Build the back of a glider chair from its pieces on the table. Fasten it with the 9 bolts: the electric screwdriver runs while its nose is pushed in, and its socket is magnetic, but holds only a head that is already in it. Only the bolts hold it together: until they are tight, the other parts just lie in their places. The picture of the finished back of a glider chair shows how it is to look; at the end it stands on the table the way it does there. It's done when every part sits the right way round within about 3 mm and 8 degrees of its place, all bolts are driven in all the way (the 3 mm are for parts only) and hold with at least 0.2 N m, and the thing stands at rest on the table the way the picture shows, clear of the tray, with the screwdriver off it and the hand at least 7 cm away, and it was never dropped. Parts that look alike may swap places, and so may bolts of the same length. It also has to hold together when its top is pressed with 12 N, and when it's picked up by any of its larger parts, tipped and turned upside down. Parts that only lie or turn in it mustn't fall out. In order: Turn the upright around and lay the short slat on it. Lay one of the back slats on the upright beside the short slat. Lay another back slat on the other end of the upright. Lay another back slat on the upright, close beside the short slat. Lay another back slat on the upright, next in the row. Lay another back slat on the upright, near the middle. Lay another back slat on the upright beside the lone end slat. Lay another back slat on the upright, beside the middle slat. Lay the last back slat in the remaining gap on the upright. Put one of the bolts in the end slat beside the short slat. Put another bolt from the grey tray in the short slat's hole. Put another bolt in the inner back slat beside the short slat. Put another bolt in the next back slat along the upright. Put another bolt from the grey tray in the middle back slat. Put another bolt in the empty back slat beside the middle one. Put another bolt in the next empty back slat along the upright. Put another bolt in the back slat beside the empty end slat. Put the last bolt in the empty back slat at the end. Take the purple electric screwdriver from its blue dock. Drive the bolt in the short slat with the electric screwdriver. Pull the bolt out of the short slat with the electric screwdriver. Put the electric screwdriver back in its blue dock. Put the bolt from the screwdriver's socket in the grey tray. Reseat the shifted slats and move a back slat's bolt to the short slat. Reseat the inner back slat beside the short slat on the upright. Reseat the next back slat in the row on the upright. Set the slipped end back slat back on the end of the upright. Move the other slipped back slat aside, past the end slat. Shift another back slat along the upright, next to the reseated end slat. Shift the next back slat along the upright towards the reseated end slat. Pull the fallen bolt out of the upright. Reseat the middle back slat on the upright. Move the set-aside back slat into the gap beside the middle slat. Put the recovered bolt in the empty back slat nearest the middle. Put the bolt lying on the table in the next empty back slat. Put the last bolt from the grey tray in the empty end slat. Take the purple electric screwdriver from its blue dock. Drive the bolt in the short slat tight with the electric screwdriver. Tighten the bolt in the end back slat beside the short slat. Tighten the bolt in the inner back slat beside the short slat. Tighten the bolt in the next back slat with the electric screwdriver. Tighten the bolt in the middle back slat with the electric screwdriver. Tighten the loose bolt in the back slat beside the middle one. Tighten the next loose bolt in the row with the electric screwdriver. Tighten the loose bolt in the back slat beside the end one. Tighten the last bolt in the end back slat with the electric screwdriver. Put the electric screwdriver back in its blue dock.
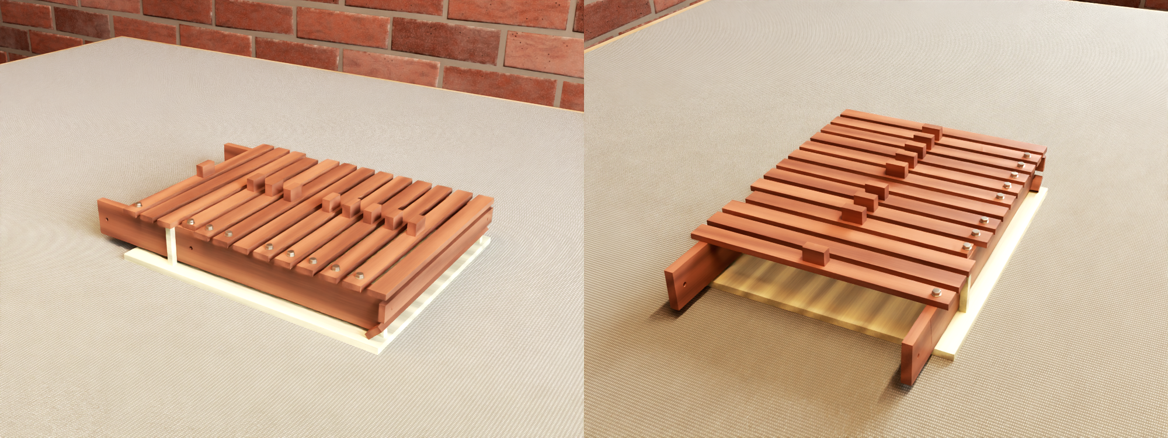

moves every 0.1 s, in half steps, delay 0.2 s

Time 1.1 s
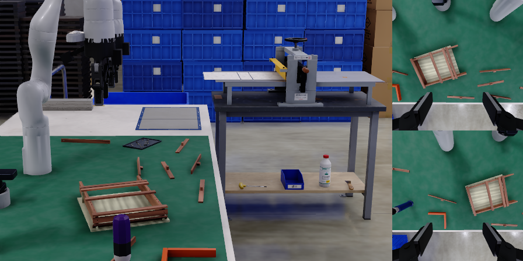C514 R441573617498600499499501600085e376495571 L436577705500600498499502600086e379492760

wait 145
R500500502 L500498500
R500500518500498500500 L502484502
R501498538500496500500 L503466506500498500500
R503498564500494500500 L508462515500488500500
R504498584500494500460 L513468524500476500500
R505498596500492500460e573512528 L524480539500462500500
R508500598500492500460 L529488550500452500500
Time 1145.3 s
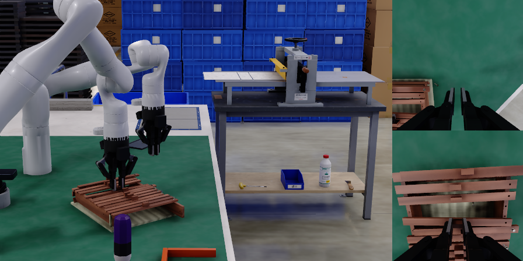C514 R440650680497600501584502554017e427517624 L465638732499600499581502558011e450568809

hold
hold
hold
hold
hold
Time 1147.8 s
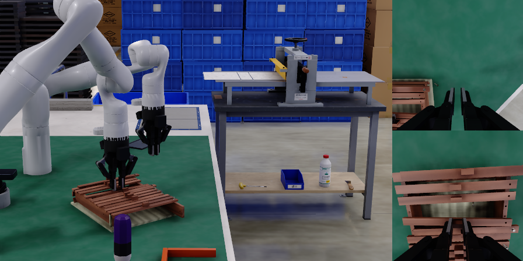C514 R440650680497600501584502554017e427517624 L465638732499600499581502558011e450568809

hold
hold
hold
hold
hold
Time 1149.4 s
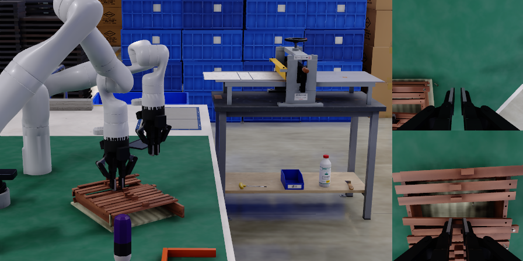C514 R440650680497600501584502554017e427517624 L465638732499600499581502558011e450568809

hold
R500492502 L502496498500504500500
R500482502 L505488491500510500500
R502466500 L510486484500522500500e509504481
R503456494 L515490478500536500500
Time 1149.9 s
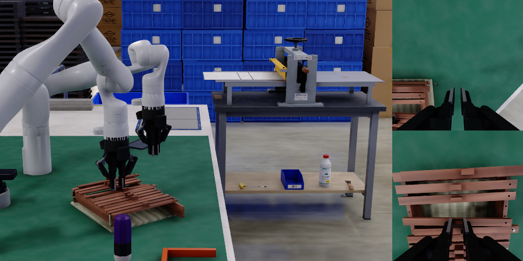C514 R440650680497600501584502554017e426517624 L465638732498600499582502558011e450568809

R517454477 L518498473500546500500
R534464455 L520500469500550500500e519516465
R548472437500498502500 L518502473502550500500
R551476428 L518500471500550500500
R550482422500498500500 L518498469500550500500e515512466
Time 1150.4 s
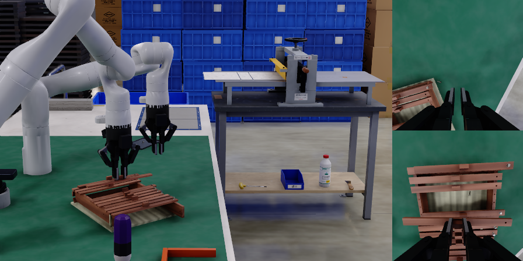C514 R444639675498600501584501554017e423512616 L469636726498600500596502526011e453570802

R549490416 L516498468500550500500
R546502411498498500500 L511498464500552498500e513512464
R546506411 L509498466500552498500
R542506411498498500500 L506500467500552500500
R542502411 L501500465500552500500e511510464
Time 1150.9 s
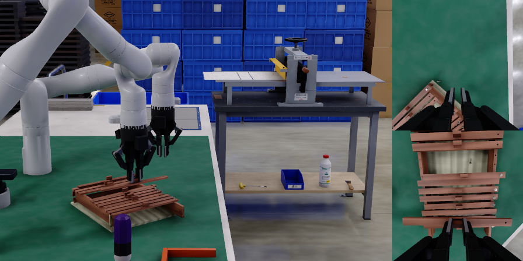C514 R457635654497600502583501556017e423510600 L473635717498600501598502479011e457573792

R543502417500498500500 L497502464500552498500e507500467
R540502424 L493502463500552498500e500474472
R537502432 L493498463500552498500e494456473
R532500443 L491500465500552500500
R526502452498498500500 L489500467500552500500
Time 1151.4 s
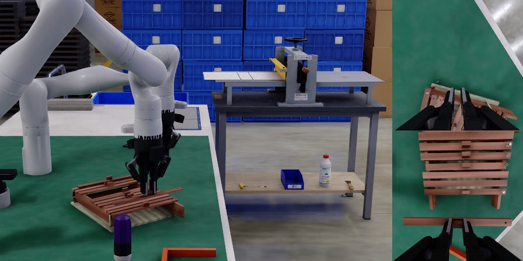C514 R469636632497600501582502557017e423511586 L473635708499600502576502435011e459572783

R523500460 L483502468500552500500
R518502469 L481502468498552500500
R513502478 L479504469498552500500
R508502485 L478508471500552500500
R505500491 L474508473500552500500e507516475
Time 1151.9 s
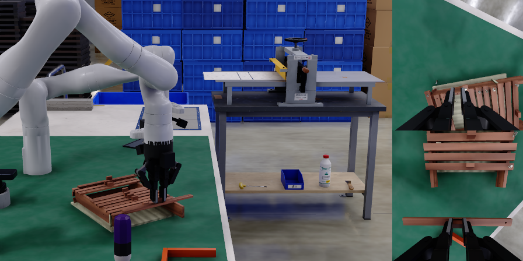C514 R476637619497600501581502558017e424513579 L469635699499600502536502407011e460569775

R501502496 L475508479500552500500
L473508480500552500500
R500500498 L469510482500552500500e504516483
L468512486500552500500
L470514490500552500500e501504492
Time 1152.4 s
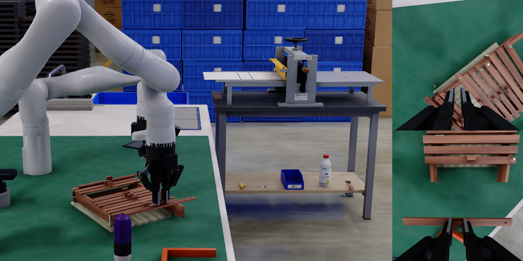C514 R477637617497600501581502558017e425514578 L463637693500600502493502400011e461572769

L470514490500552500500e497488496
L469514492500550500500
L467512493498552500500
L467516494498552500500
L469518494500550500500
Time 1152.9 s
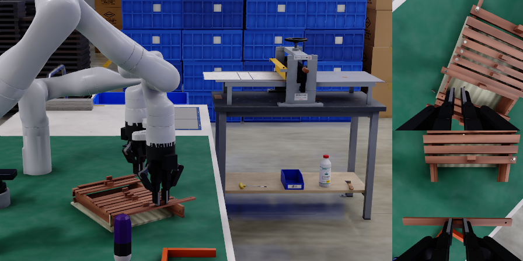C514 R477637617497600501581502558017e424514578 L454641689501600502443503418011e461573766

L473518494500544500500e504522487
L481516495500532502500
L492512499500520502500
L496508499
hold
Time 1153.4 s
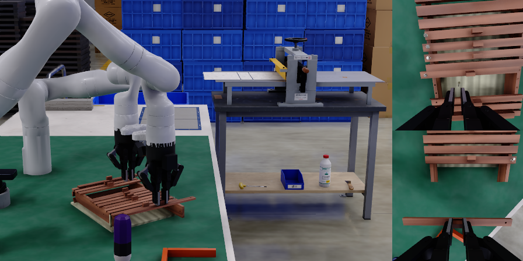C514 R477637617497600501581502558017e424514578 L447646688502600501414502449011e462577764

L500502500
hold
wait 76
L498508502
L495516505500502500500
L495526505
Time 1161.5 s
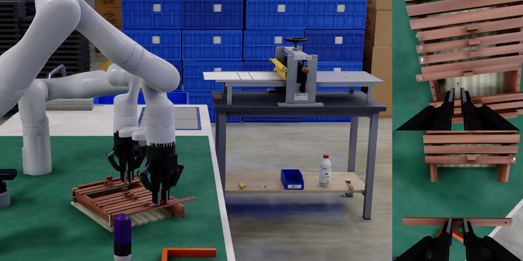C514 R477637617497600501581502558017e424514578 L446647688501600501412502452011e462578764

L499530504e504524501
L500534502
L500532500
L500530498
L500526498
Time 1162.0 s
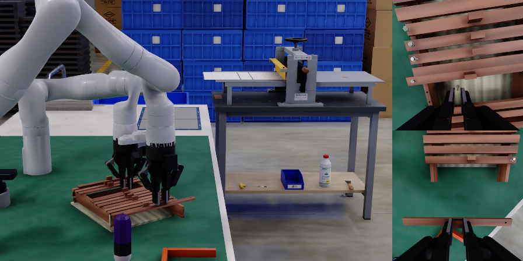C514 R477637617497600501581502558017e424514578 L446653689501600501412502453011e463583764

L500520498
L500518498
L500514500e502516500
L498510502
L500506500
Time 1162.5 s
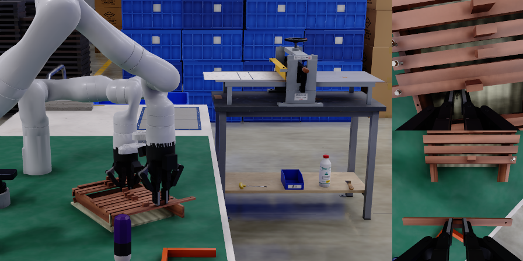C514 R477637617497600501581502558017e424514578 L446660688501600501412502453011e464586764

L500504500
L500504500
hold
L500504500500500500494
L500504500500500500494
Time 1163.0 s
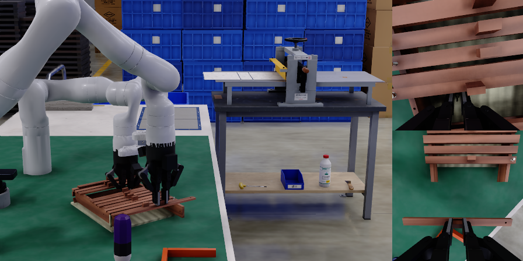C514 R477637617497600501581502558017e424514578 L445661689501600501412502453011e464588764

L500504500500500500494
hold
hold
hold
hold
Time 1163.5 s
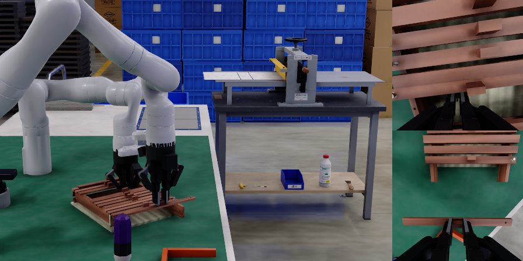C514 R477637617497600501581502558017e424514578 L446661689502600501412502453006e464588764

hold
hold
hold
hold
hold
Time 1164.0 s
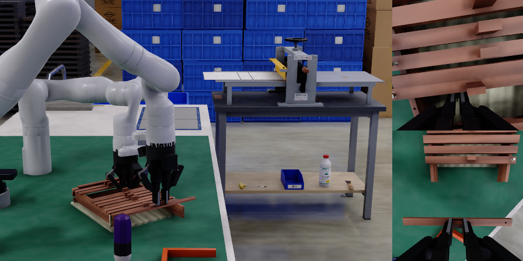C514 R477637617497600501581502558017e424514578 L446661689502600501412502453006e464588764

hold
hold
hold
hold
hold
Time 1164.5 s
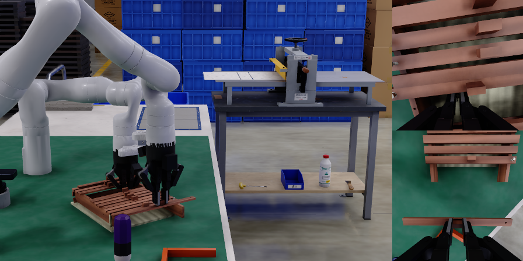C514 R477637617497600501581502558017e424514578 L446661689502600501412502453006e464588764

hold
L500500500
L500486500
L498466500
L500444500e495464497
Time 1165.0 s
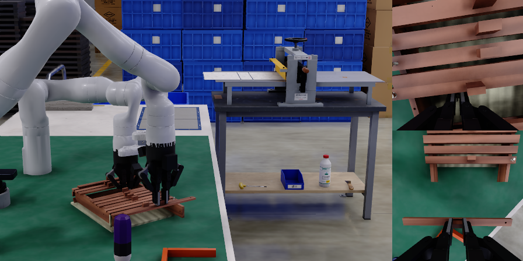C514 R477637617497600501581502558017e424514578 L446661689501600501412502453006e464588764

L502434502
L512432511
L523442523e495468523
L540464539
L549482546
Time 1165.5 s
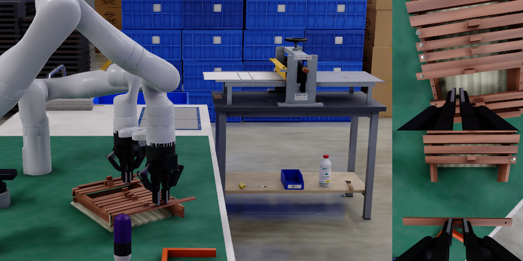C514 R477637617497600501581502558017e424514578 L447646690502600501412502453006e462578765

L554494553
L552496553e495508551
L552500555
L548504554
L543504549
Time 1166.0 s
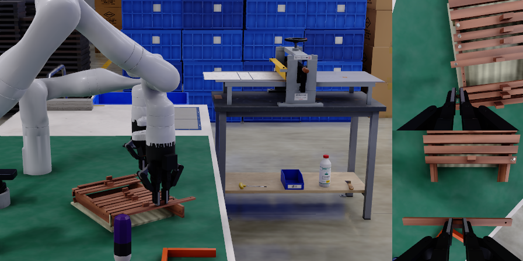C514 R477637617497600501581502558017e424514578 L460642703501600501412501453006e461577778

L538504543e495510535
L529504534
L522502525
L512500512
L507500507502500500500
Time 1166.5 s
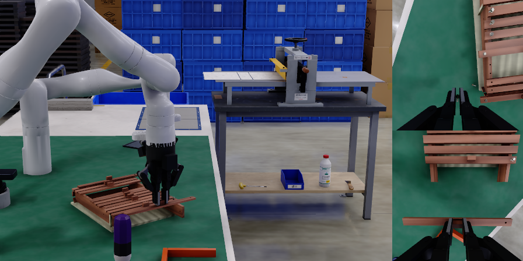C514 R477637617497600501581502558017e424514578 L470643715501600501412501453006e459579790

L505500503
L502500500
hold
hold
hold
hold
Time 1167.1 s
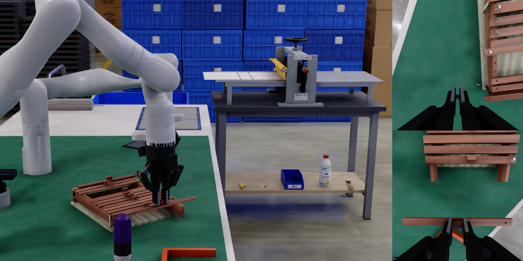C514 R477637617497600501581502558017e424514578 L471643716501600502412502453006e459579791

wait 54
L503492495498498498500
L511480488493496495500
L532476471484488488500e497500508
L558486450473478482500
L578490437466472474500
L592482437462472471500e497530525
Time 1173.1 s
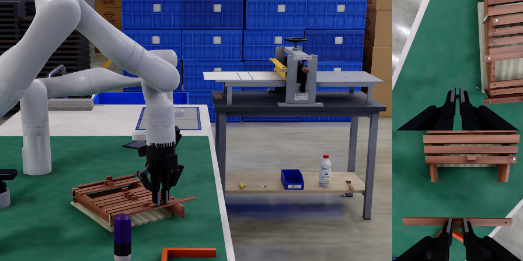C514 R477637617497600501581502558017e424514578 L475640713506600496414503449006e459578792

L597470444459474469500
L601462454459474469500e494538531
R500500500502500500500 L599450456457478468500
L596446464459480467500e492546531
L589434473459482465500
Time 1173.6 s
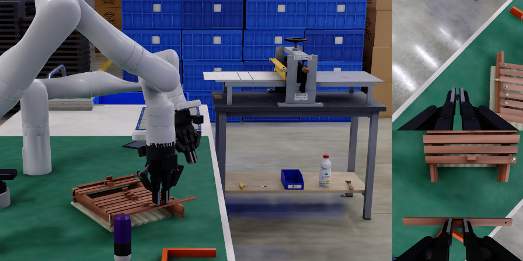C514 R477637617497600501581502558017e424514578 L498634697533589469430501429006e458585797

L583424474459486465500e492554527
L578414483459488465500
L567408489459492465500e487566526
L558400498458496461500
L549400501460500461500e483580523
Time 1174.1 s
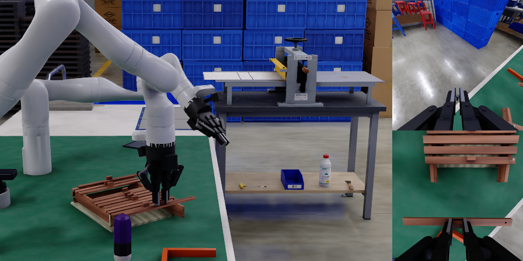C514 R477637617497600501581502558017e424514577 L520618690559563450440493420006e456596803

R493500511 L531398502460504461500
R484500529 L515402504465508463500e480580515
R473500550 L501410506469514464500
R461498568 L485420506471518466500e476564517
R456498573 L475438511476518469500e475556522
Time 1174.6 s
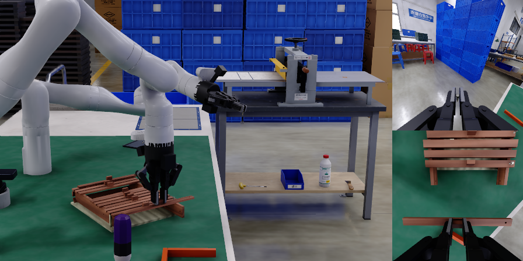C514 R475637620497600502581502558017e424513579 L533590689573516434435485425006e452613809

R461498566 L469456506482520474500e478528529
R466500557500498500500 L468468504487520480500
R469500553 L468478504490518483500
R472500548 L470486504494518485500
R476500542 L472494502496516486500
